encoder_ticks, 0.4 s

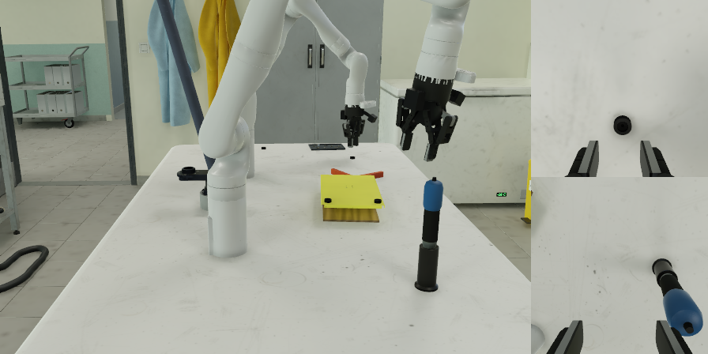R joints -30 25 -14 80 2 85 50, 468 -467 1048, -12 11 -99, 54 -83 -16, 59. L joints -44 43 -24 94 22 47 51, 492 570 833, 0 0 -100, -64 -77 0, 34. Camera 166 -1569 1303, -1 96 -28, 100 1 -1
1707,2333,1894,2954,2066,3010,2622,59,1552,2542,1780,3116,2297,2588,2626,34

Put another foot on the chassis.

1706,2318,1949,2984,2084,2897,2489,59,1553,2541,1782,3118,2298,2586,2624,34
